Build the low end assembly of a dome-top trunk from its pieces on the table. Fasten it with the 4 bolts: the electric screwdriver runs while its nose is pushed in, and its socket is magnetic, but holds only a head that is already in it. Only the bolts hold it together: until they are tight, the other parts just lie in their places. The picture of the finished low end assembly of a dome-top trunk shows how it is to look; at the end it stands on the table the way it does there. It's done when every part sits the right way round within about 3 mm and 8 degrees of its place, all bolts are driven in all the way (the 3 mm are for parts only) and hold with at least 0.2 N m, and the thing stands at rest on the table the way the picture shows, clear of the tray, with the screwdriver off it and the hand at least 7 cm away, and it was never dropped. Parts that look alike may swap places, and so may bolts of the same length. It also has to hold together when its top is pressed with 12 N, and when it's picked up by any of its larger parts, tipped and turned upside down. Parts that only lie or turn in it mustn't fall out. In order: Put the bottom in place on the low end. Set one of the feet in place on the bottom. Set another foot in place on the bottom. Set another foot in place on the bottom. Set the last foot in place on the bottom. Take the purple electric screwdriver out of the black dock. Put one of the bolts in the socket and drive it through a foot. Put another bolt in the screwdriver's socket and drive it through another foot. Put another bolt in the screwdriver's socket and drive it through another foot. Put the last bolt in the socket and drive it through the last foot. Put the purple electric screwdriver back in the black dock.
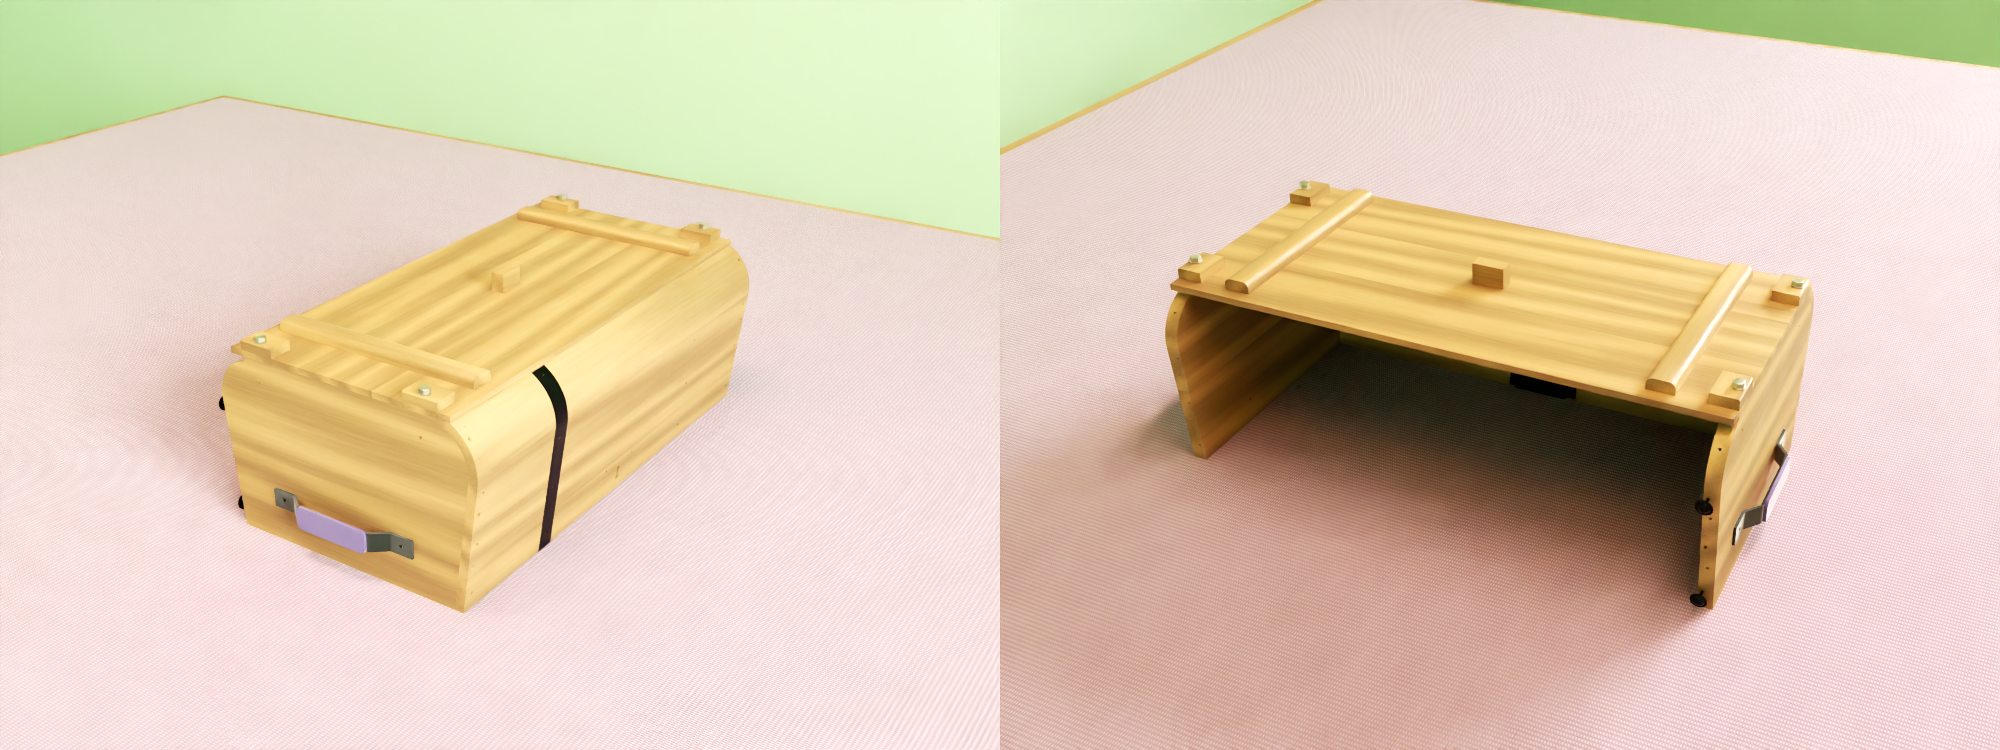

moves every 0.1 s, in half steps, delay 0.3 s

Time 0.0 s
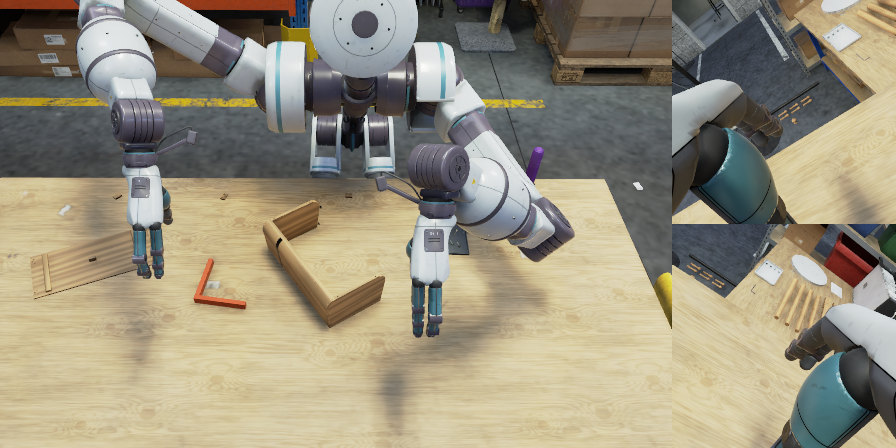C546 R415736458500600500501500400119t521487652i530630654m506630655e370662589 L544733425500600500499500600119t521513652i530370654m506370654e621755488

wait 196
R500498500 L500498500
R500492500e490508500 L500490500
R500482502e482508498 L500480502
R500472502 L500470502
R500464502e486486498 L500464502e496468506
R500456500e484478498 L500458500e494462508
R500446498498500500500e484466498 L500446500498500500500e492450510
R500444500e486458496 L500444500e492448510
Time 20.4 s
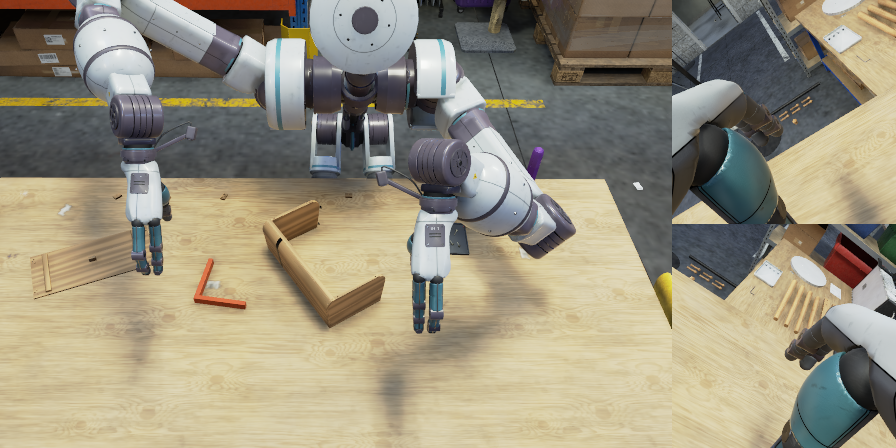C546 R415732459500600500501500400119t521487652i530630654m506630655e367663589 L544729425500600500499500600119t521513652i530370654m506370654e620750489

R500436502e488452498 L500438500e492442510
R500430502e486442496 L500430500e490434512
R500426500e484434496 L500426502e488430512
R500422500e484426494 L500420502e486426516
R500420502e480416494 L500418500e486422520
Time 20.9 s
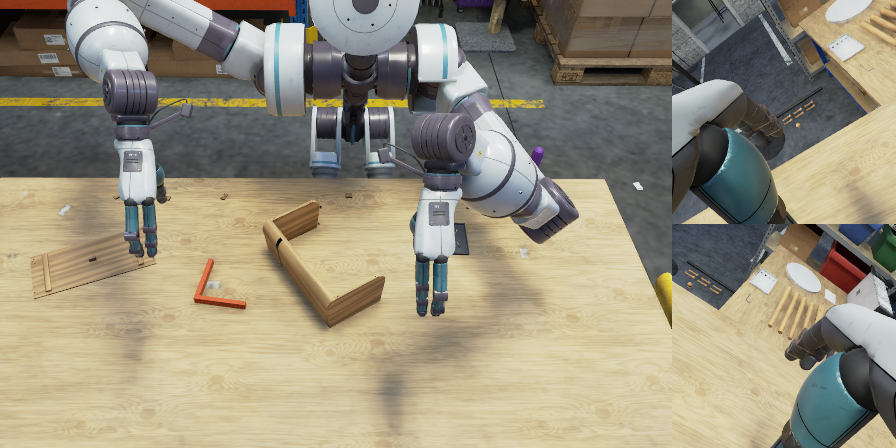C546 R415717459500600500501500400119t521487652i530630654m506630655e366653590 L544714425500600499499501600119t521513652i530370654m506370654e619736490

R500416502498500500500e476408494 L500414500498500500500e484418524
R500414502e472400493 L500414502e485416532
R500416502e466390491 L500414504e483414538
R500416502e462382491 L500416502e481414546
R500420502498500500500e458376489 L500420502498500500500e477416556
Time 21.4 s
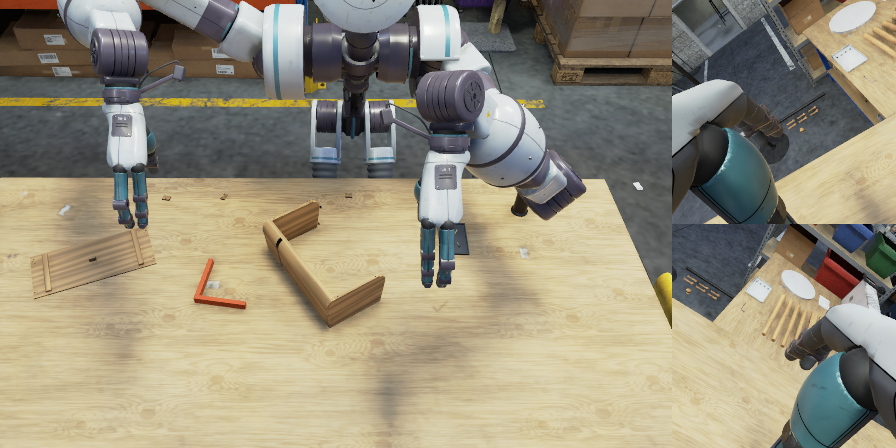C546 R416696459500600499501499400119t521487652i530630654m506630655e369637591 L544692425500600499499501600119t521513652i530370654m506370654e617716490

R498426502e454370489 L500426502e475418564
R498432502e450368487 L500432502e471424575
R500442504e448372485 L502440500e466430583
R500450502e446376483 L502450498e462438591
R500460500e446384481 L500462498e456448597
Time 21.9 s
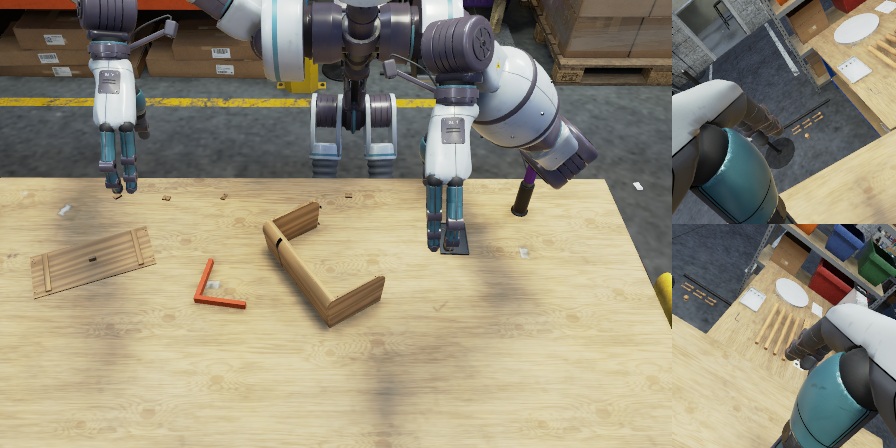C546 R415673459499600499501499400119t521487652i530630654m506630655e373618593 L544670426501600498499502600119t521513652i530370654m506370654e617695492

R498472498e444398479 L500474498e452458601
R498484498e446412477 L500486498500500502500e448470601
R498494496500500498500e447430475 L500498496502500502500e446480599
R500504496e451450473 L500510494502500500500e444492593
R500510496502500500500e455464475 L500514494e450496585
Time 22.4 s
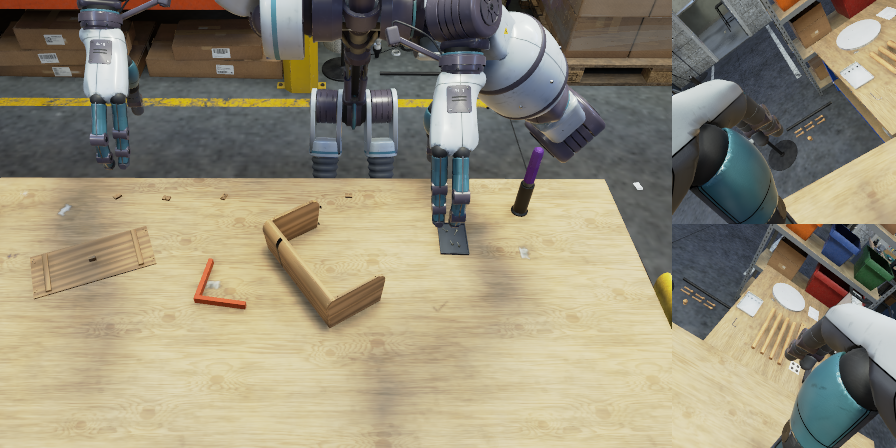C546 R415664459499600499501499400119t521487652i530630654m506630655e375604593 L544660426500600499499501600119t521513652i530370654m506370654e616684496

Re464474481 L500510498500500500500e460492577
Re474480489 Le469486567
Re482486494 Le477486552
L500502502e485490538
Re494498500
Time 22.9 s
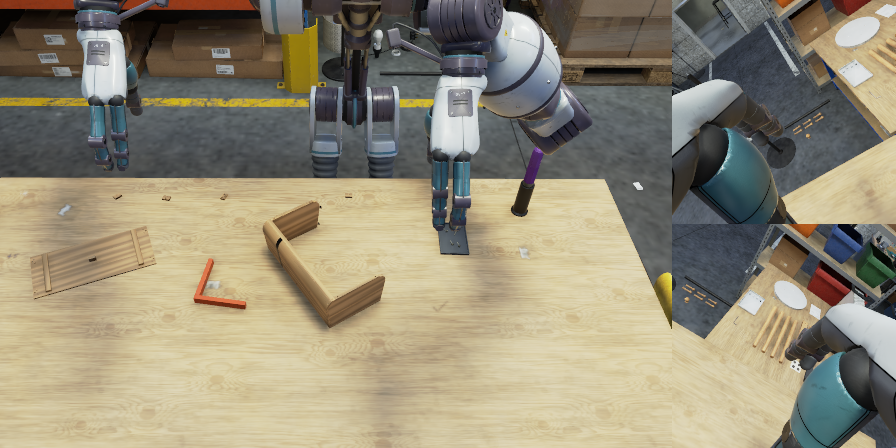C546 R415665458500600501501501400119t521487652i530630654m506630655e370598590 L544662425500600500499500600119t521513652i530370654m506370654e610685502

Li499500500m500502500
Li497500500m500524498
Li494500500m500554482
Li493500499m502565454
Lm503546449
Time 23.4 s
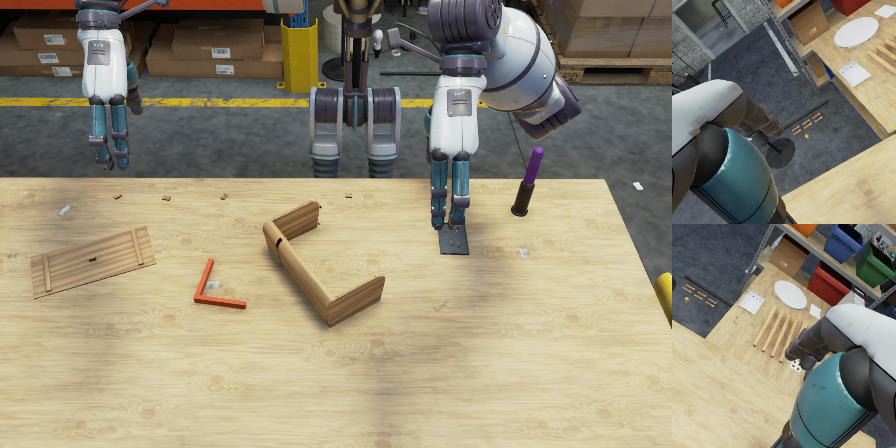C546 R416667459500600502501502400119t521487652i530630654m506630655e369598588 L544665425500600501499499600119t521514652i529370654m506372654e609685507

Lm502519465
hold
Lm500502492
Lm500500494
Lm500500496
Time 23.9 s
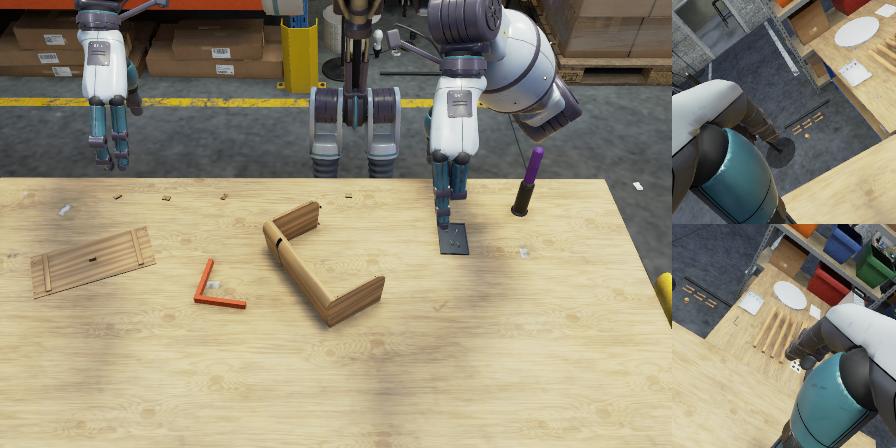C546 R416665459500600500501500400119t521487652i530630654m506630655e369598589 L544662425500600500499500600084t521514652i522374654m508445599e609684507

Ri499500500m500492500
Ri496500500m500468494
Ri493500499m501439471
Ri493500499m502438446
Rm502463453
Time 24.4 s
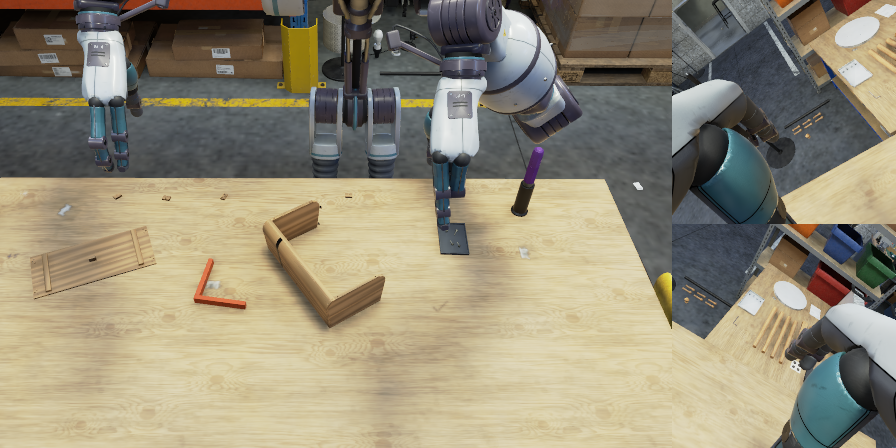C546 R416665458500600500501500400116t521486652i528629654m506617654e369598589 L544662425500600500499500600083t521514652i522374654m508446593e609684507

hold
Rm501497491
Rm501499493
hold
hold
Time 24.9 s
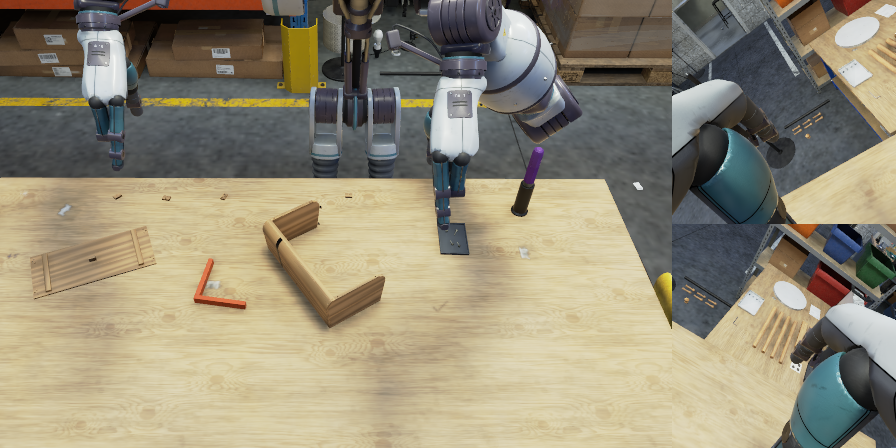C546 R416665458500600500501500400085t521486652i521629653m508555598e369598589 L544662425500600500499500600083t521514652i522374654m508446593e609684507

hold
hold
hold
hold
hold
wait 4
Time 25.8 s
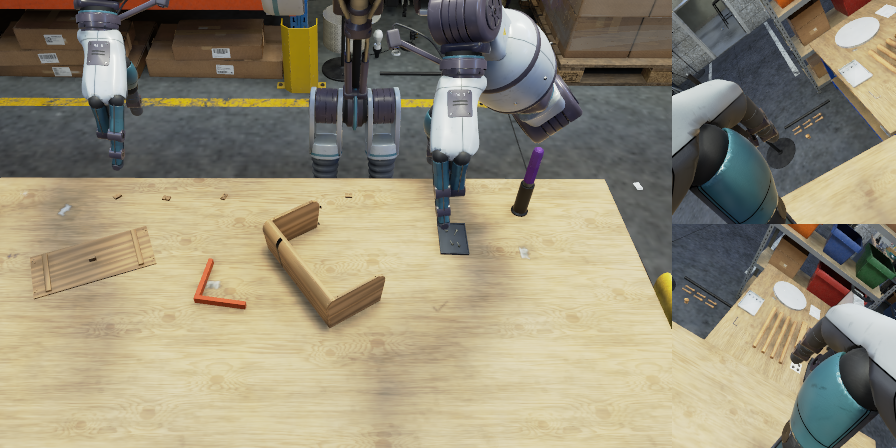C546 R416665458500600500501500400085t521486652i521629653m509554593e369598589 L544662425500600500499500600083t521514652i522374654m508446593e609684507

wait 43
R496500500
R488500502
R480502504500500502500
R472502507e496500512
R464502509502500504500
R456502511502502504500
R450506513504502504500e490508518
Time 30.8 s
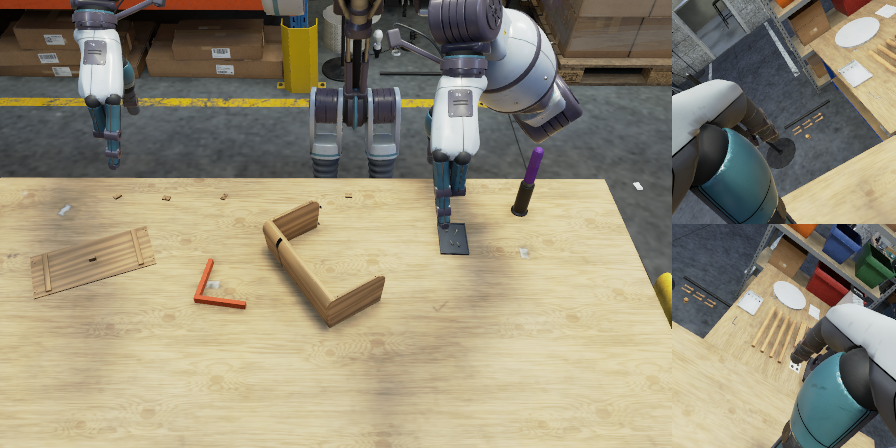C546 R413665459499600500501500400085t521486652i521629653m509554593e367599591 L544662425500600500499500600083t521514652i522374654m508446593e609684507

R442506515504502504500
R436504517504500506500e491508526
R430510521504500506500e489508526
R427512527506500506500e487510528
R423510530506500504500e485514532
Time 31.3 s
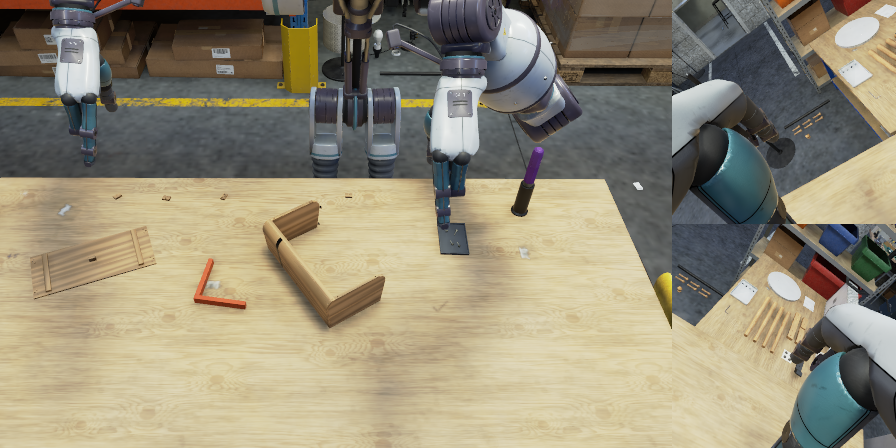C546 R398666463495600503500503400085t521486652i521629653m509554593e365601596 L544662425500600500499500600083t521514652i522374654m508446593e609684507

R419522534508500504500
R417528536508500506500e485524528
R415520538508498506500e487520536
R415524542510498504500e487520532
R415534548512496502500e483528530
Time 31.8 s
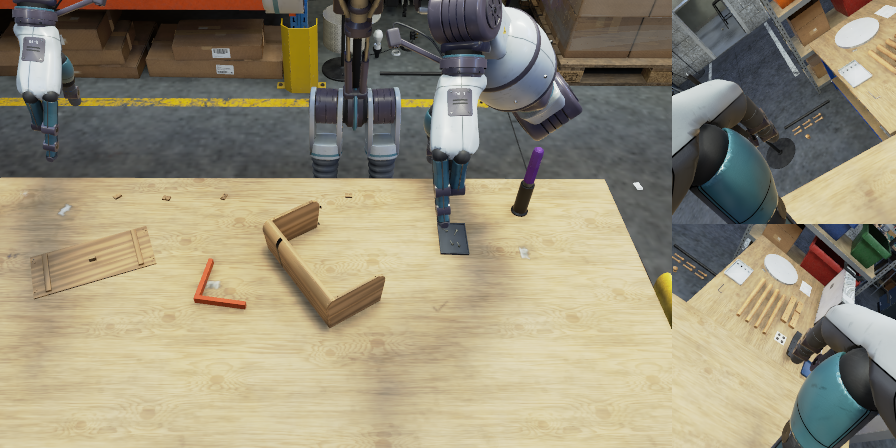C546 R378671471492599509500509400085t521486652i521629653m509554593e360607604 L544662425500600500499500600083t521514652i522374654m508446593e609684507

R415536550510494502500
R419544554512494502500e483534530
R421554554514492500500
R425554553514490500500e485536526
R431558553512488498500
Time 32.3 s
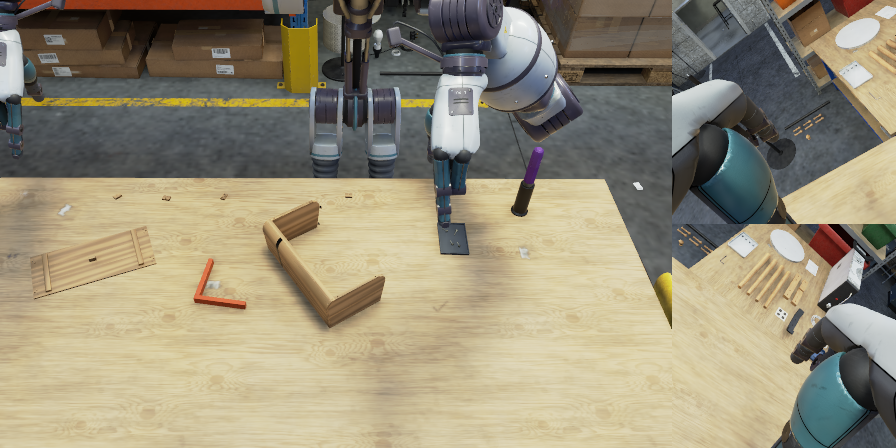C546 R355679484490598517504517402085t521486652i521629653m509554593e355615613 L544662425500600500499500600083t521514652i522374654m508446593e609683507

R437562555512486498500
R443570555514484496500e484548514
R449574553514484494500e486552512
R455576547512482494500e486554510
R463580545512480494500e486554504
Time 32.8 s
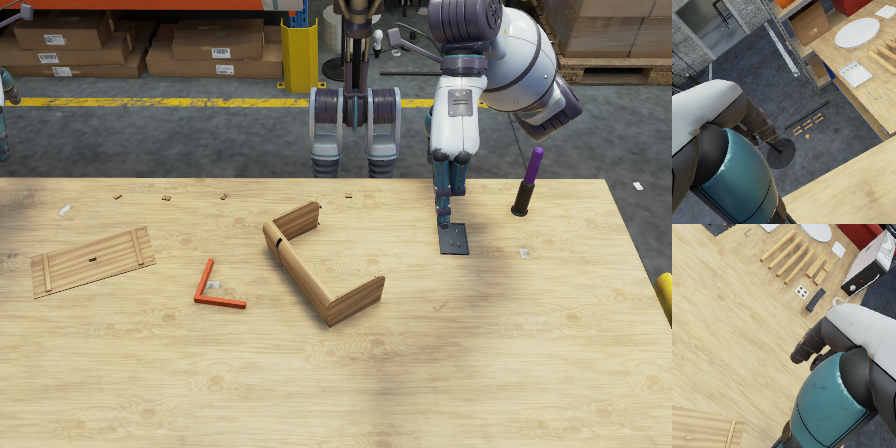C546 R339693497489596525514526405085t521486652i521629653m509554593e351626620 L544662425500600500499500600083t521514652i522374654m508446593e609683508

R471572541510476492500e488554504
R477578540512474490500e488558496
R485588536512474490500e490558490
R489574528508474490500e492552494
R497580526508472490500e492556486
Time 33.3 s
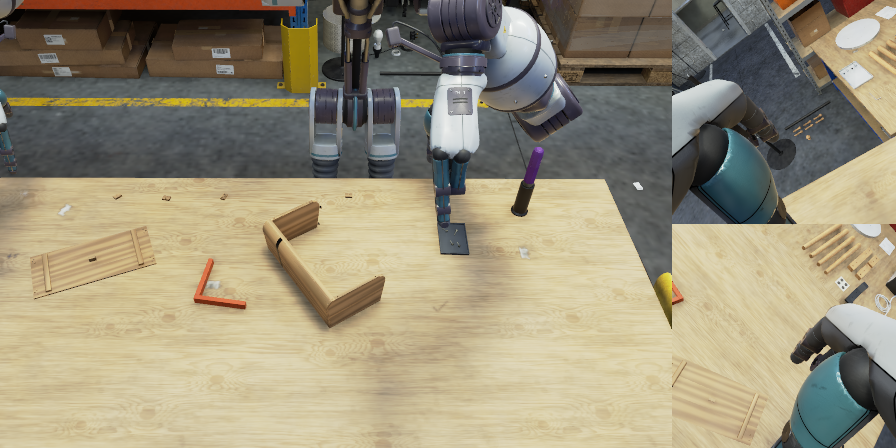C546 R329716511491594533537534413085t521486652i521629653m509554593e348641621 L544663425500600500499500600083t521514652i522374654m508446593e609684507

R500580522508470488500 Le498506498
R502566514504468488500e496548480
R508574514506468488500 Le500506496
R512562506502468490500e499546474
R514566508504466490500 Le500508494
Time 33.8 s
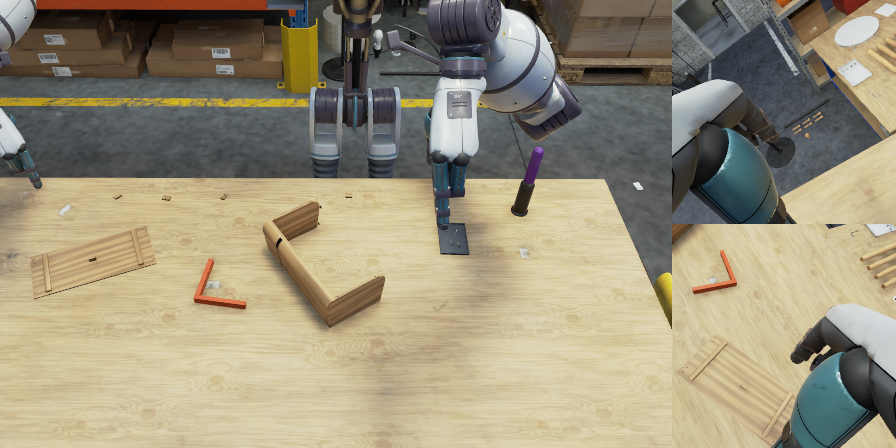C546 R327733517492593536558534426085t521486652i521629653m509554593e346653617 L544661425500600499499501600083t521514652i522374654m508446593e608683508

R516550498500466488500
R518558500502466488500
R516544492500468488500
R516536492498468490500
R516538494498468490500e505520460
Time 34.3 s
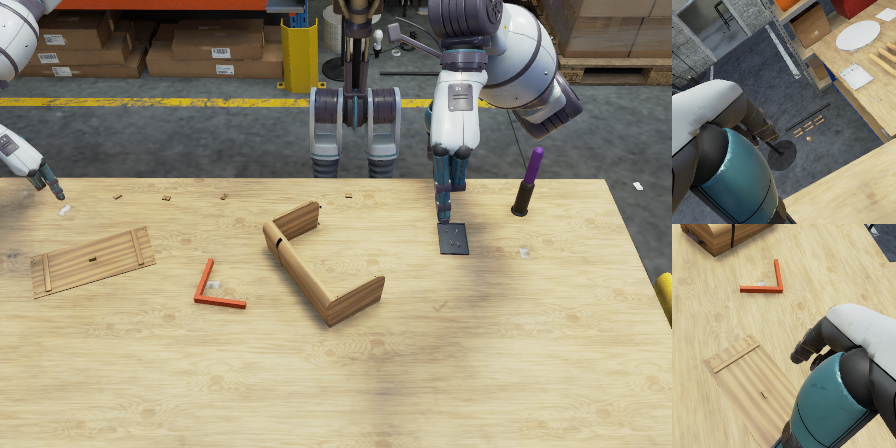C546 R331751518491594534583526450085t521486652i521629653m509554593e346663609 L544663425500600500499500600083t521514652i522375654m508446593e609684507

R516532490498470490500 Le498502500
R514528484498466490500
R518538486500464490500e509516446
R512518480496470490500
R508508482496474492500e507498462
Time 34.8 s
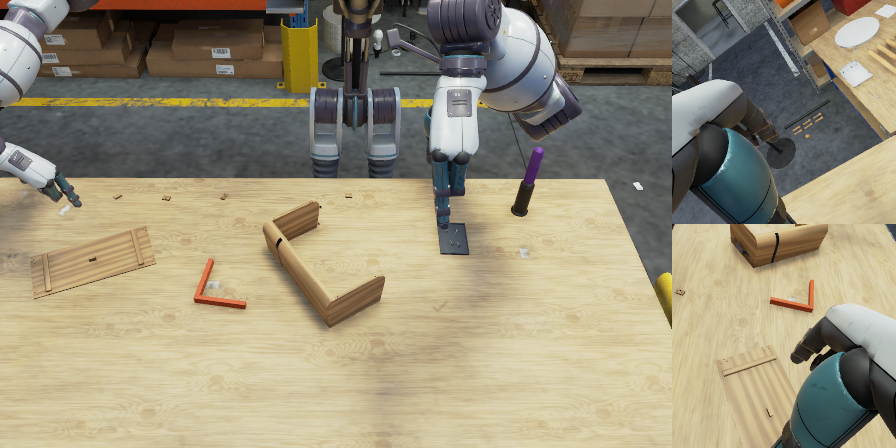C546 R334757516491595530594518470085t521486652i521629653m509554593e347669600 L544660425500600499499501600084t521514652i522375654m508446593e608683507

R508514492498474492500
R506504486496476494500e505498466
R506500484496478494500
R504502484498478494500e507496468
R502500486498480496500
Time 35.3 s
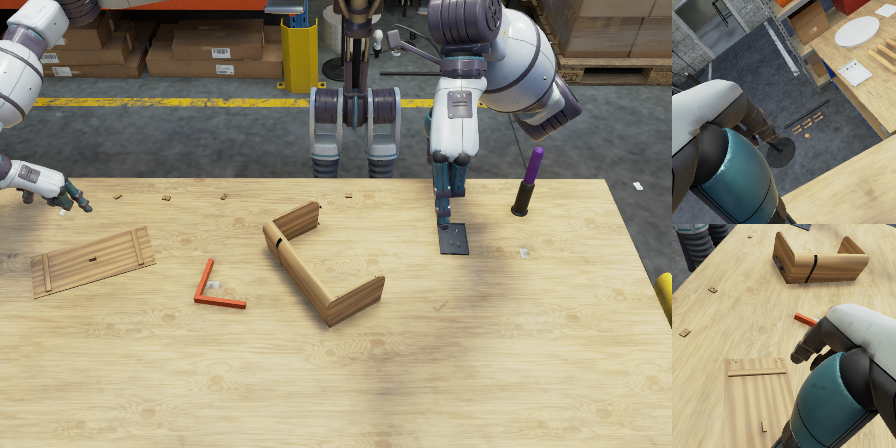C546 R337762511492597524600509498085t521486652i521629653m509554593e349669591 L544662425500600500499500600084t521514652i522375654m508446593e608683507

R502496486498482496500e507492474
R502494488496484496500
R500492488496486496500
R498496494498488496500e506494480
R500496490498490498500
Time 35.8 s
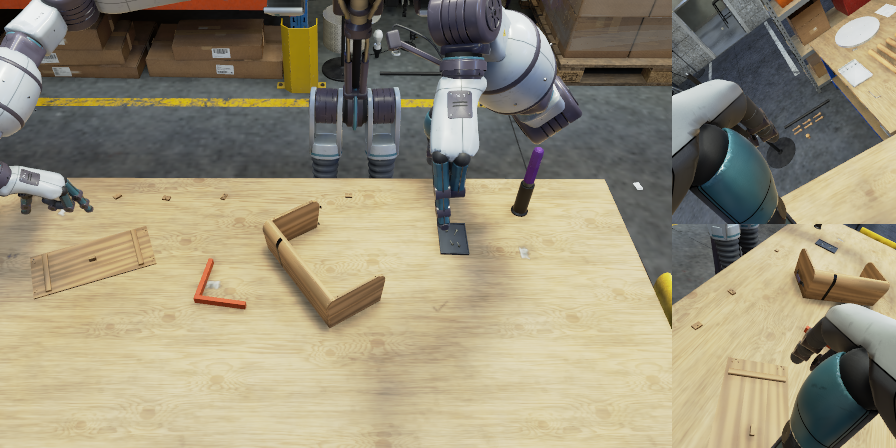C546 R338762507492598519599505515085t521486652i521629653m509554593e350668584 L544661425500600500499500600084t521514652i522375654m508446593e608683507

R500494490498490498500
R500498494500492498500
R498496496500494500500e504492488
R498496496500496500500
hold
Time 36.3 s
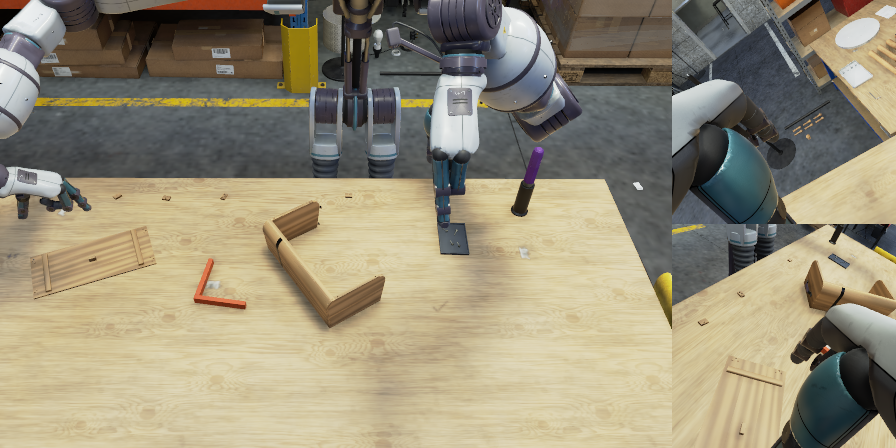C546 R338761505493598517597503524085t521486652i521629653m509554593e352667580 L544662425500600500499500600083t521514652i522375654m508446593e608684507

R500502502500498500500
R500500500
hold
hold
hold
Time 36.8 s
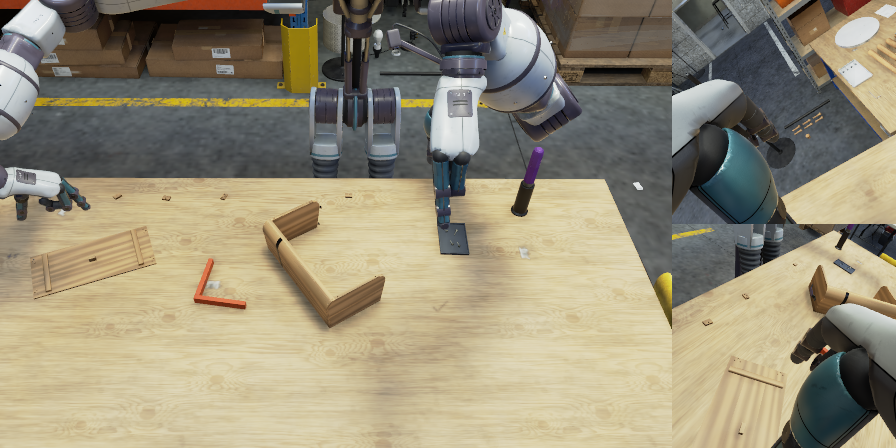C546 R337760505493598516596503527085t521486652i521629653m509554593e352666579 L544662425500600500499500600083t521514652i522375654m508446593e608683508

hold
R500506500t500503501i500490502
R500516500t500507501i500486502
R500532500t500509501i500485501
R500546502t500510500i500489500
R500560502t500510500i500490500
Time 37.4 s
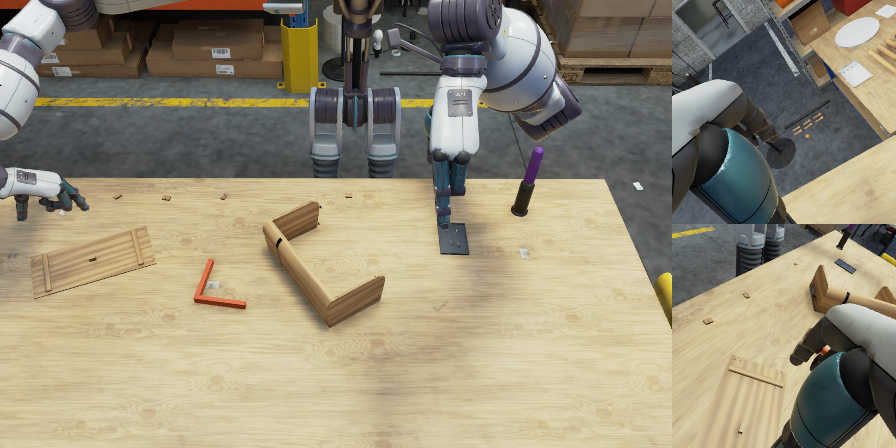C546 R337762505493598516596503527077t522490653i521620654m509554593e352667579 L544662425500600500499500600083t521514652i522375654m508446593e608683508

R500572502t500510500i500490496
R502578500t500511500i501489490e515526466
R502580498t500510499i502490485
R502580498t500510493i502492485
R502582500500500500500t501511486i502492491
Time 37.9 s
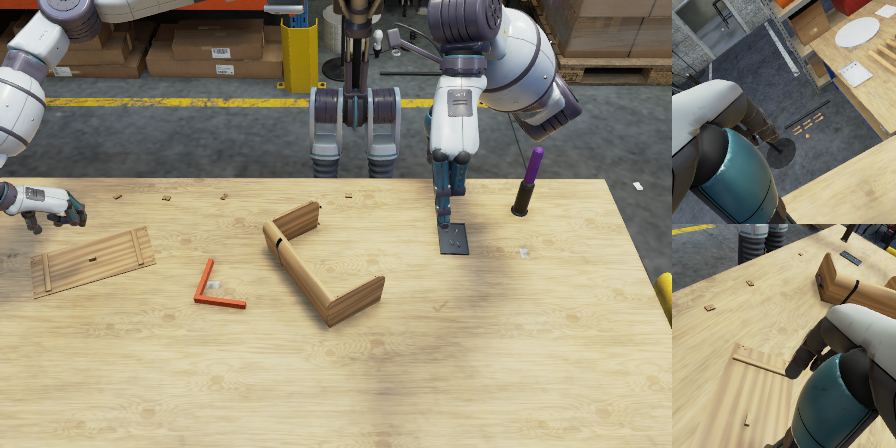C546 R338780505493598517596502527048t522508653i522598647m509554593e355673573 L544662425500600500499500600083t521514652i522375654m508446593e608683508

R500578500t502510482i501491497e521542466
R500568498t502509487i501497499
R498556500t501508494i501496500
R500544500t500509498i500497500
R500536500t500501503i501495499m500500499
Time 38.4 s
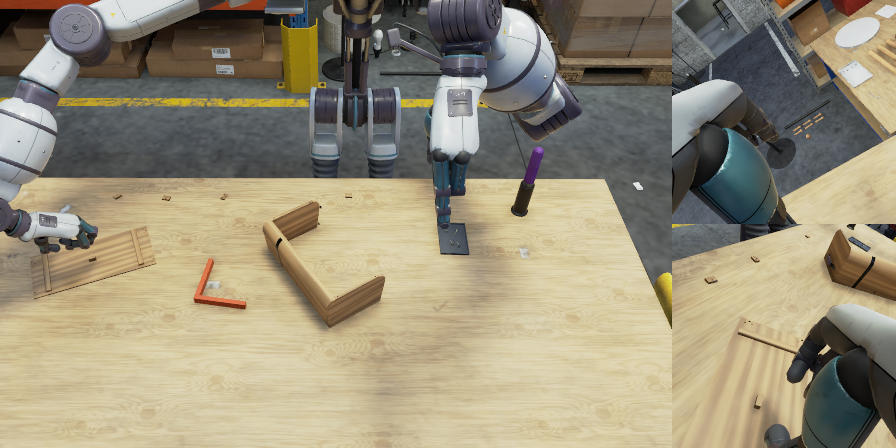C546 R338798505494598517596502527026t524524635i525586635m509554593e361684563 L544662425500600500499500600083t521514652i522375654m508446593e608684507

R500530500t501507498i502488496m500500496
R500520500t502514494i503483493
Ri502489496m500500496
Rt499497501i498510504m500500503
R500500500m500500503
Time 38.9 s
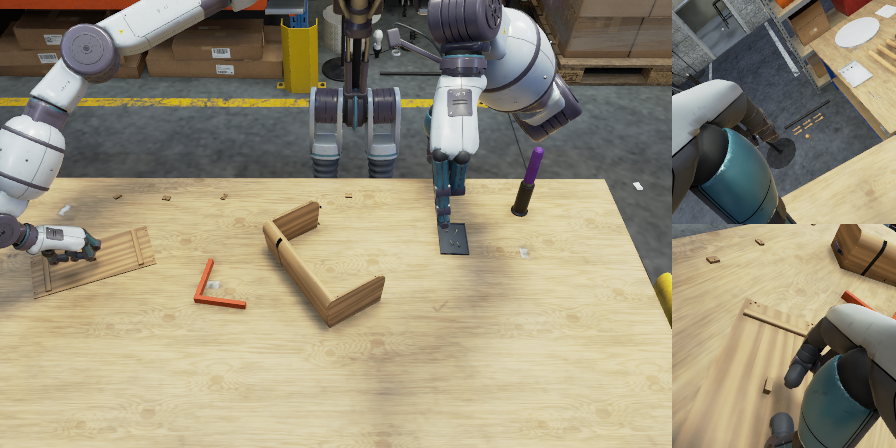C546 R338807505494598516596502527003t525539631i528570630m509554589e365691560 L544662425500600500499500600083t521514652i522375654m508446593e608684507

Rm500500504
R500500500
Ri500501500
hold
hold
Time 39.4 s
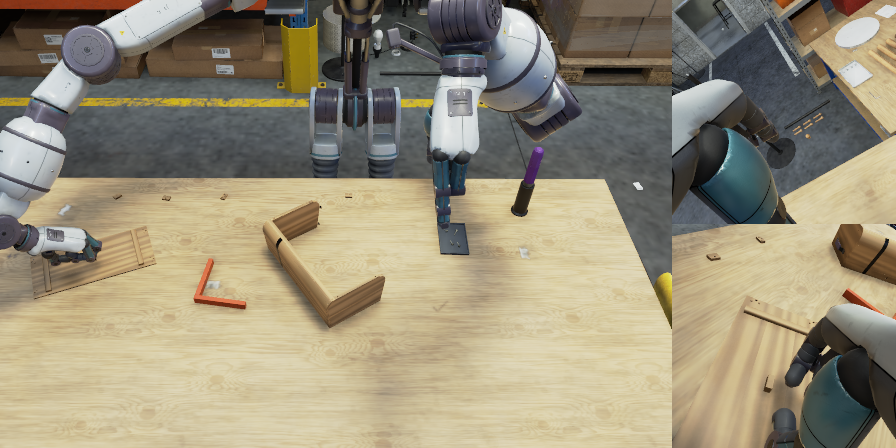C546 R338807505493598516596502527015t524533633i526583635m509554593e365691560 L544662425500600500499500600083t521514652i522375654m508446593e608684507

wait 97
R506506508
R514514518
R523522528
R527528529
R522526524
R512522514
